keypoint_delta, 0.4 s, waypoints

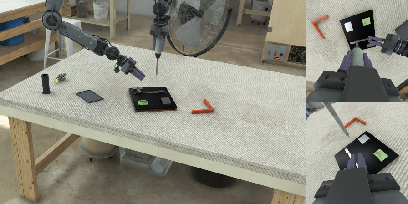R -19 761 1816, 80 58 -13, -27 15 -95, 11. L 63 583 1811, 0 100 1, -97 0 25, 35. Base. Camera 1663, 3 45 89, 100 -6 0

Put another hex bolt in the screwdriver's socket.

R415494500489514498474531510 L444529513536500495466500503 B500500500
